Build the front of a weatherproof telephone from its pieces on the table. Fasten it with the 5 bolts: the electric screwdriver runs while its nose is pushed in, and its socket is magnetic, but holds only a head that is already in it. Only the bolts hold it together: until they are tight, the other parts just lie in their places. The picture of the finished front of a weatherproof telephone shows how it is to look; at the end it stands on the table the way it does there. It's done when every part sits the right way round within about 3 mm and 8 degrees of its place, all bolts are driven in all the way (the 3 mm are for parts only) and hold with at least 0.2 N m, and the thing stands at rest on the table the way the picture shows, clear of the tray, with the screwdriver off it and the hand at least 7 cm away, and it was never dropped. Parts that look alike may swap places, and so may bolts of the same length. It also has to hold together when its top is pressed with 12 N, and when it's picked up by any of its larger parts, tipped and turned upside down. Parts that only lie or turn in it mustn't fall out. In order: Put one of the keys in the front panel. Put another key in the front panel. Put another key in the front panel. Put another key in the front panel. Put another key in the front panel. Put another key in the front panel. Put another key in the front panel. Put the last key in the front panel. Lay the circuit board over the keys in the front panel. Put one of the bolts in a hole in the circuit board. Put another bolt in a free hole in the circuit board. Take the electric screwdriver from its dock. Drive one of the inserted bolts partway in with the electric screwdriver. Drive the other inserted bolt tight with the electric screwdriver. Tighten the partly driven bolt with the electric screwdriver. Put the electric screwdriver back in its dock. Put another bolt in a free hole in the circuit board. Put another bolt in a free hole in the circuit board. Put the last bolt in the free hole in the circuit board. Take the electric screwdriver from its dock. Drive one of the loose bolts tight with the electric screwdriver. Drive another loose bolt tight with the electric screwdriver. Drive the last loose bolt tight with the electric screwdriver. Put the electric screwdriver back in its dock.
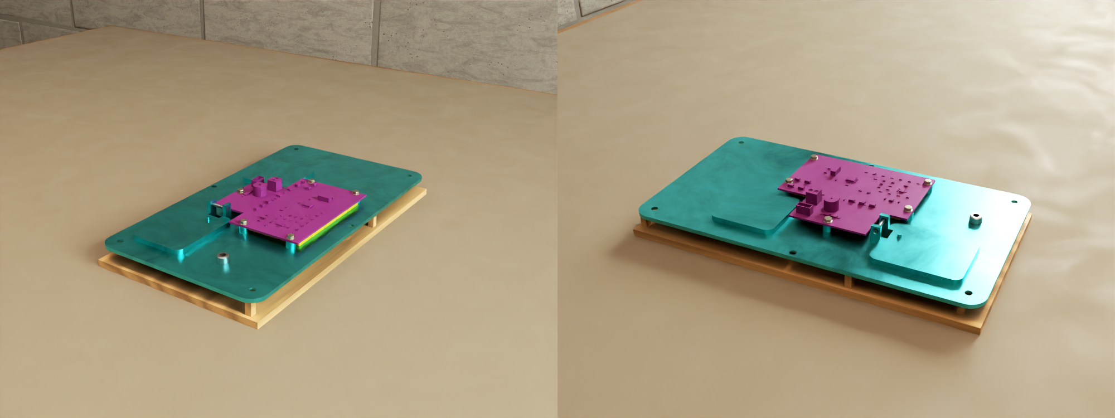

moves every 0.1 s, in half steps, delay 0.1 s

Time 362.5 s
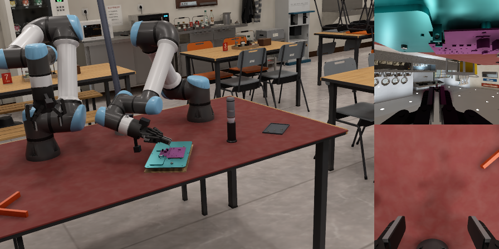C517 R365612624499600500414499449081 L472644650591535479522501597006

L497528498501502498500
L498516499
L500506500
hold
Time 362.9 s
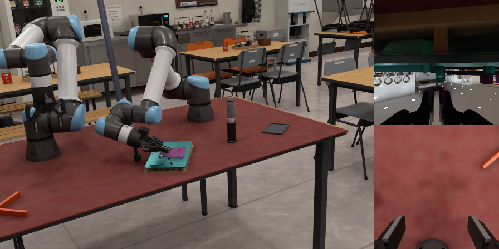C517 R365612624499600500414499449081 L471651649592533478524500597006

hold
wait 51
L501502498
L501506498
L501510498
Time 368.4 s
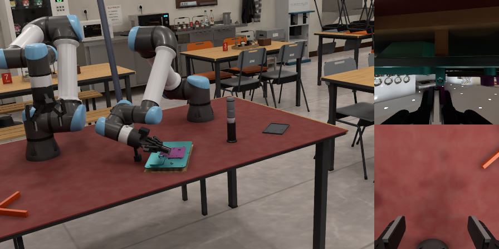C517 R365612624499600500414499449081 L472651649591534478524500597006

L501510498
L501508498
L500506500
L500504500
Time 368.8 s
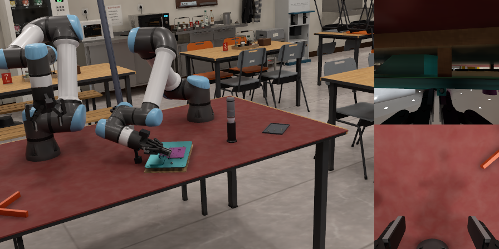C517 R365612624499600500414499449081 L472653649592534478524500597006

L500504500
hold
L497502500
hold
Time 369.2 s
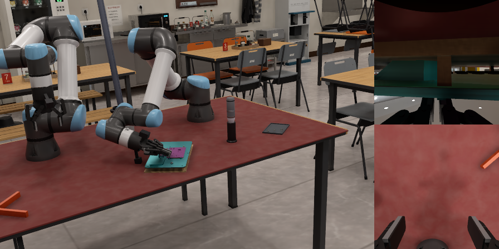C517 R365612624499600500414499449081 L472654649592534478524500597006

L497502500
L500504500
hold
L500502500
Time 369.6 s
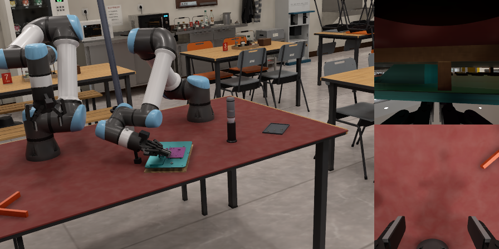C517 R365612624499600500414499449081 L471654649591534478524500597006

L500502500
L500504500
hold
L500500500
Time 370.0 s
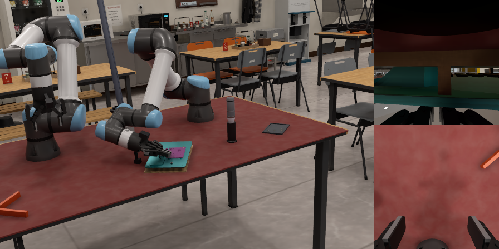C517 R365612624499600500414499449081 L471655649592534478524500597006

hold
hold
hold
hold
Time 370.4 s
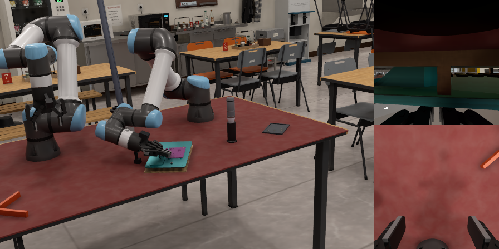C517 R365612624499600500414499449081 L471655649591534478524500597006

hold
hold
hold
hold
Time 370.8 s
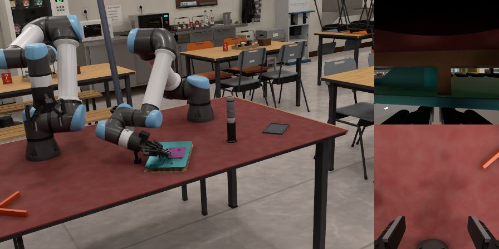C517 R365612624499600500414499449081 L471655649591534478524500597006

hold
hold
hold
hold
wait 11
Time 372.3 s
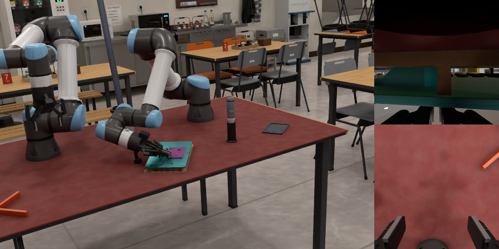C517 R365612624499600500414499449081 L471655649591534478524500597006

hold
hold
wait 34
L500500500500500500514
L500500500500500500504
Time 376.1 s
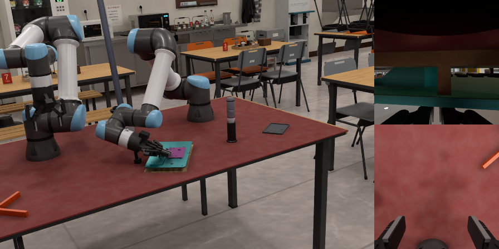C517 R365612624499600500414499449081 L471655649591534478524500597007

hold
hold
L500498500
L499496502
